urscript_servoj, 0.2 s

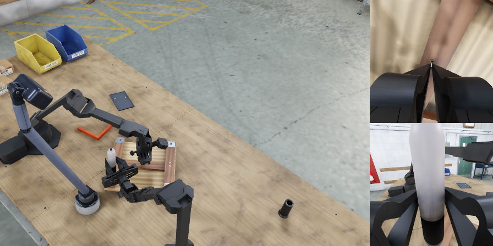R joints 85 4 137 -169 53 -7, 131 -3 194, 24 97 3, 97 -24 0, 32. L joints 63 44 58 0 77 31, 310 -14 33, 0 0 -100, 53 85 0, 2. Camera -453 -778 1339, 59 43 -69, 66 -74 10
servoj([1.4884, 0.0774, 2.3884, -2.9413, 0.9333, -0.1260]) # right
rq_move(132) # right
servoj([1.0947, 0.7708, 1.0199, -0.0029, 1.3503, 0.5326]) # left
rq_move(248) # left

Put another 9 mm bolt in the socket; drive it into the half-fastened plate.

servoj([1.4884, 0.0509, 2.3852, -2.9412, 0.9242, -0.1265]) # right
rq_move(174) # right
rq_move(255) # left
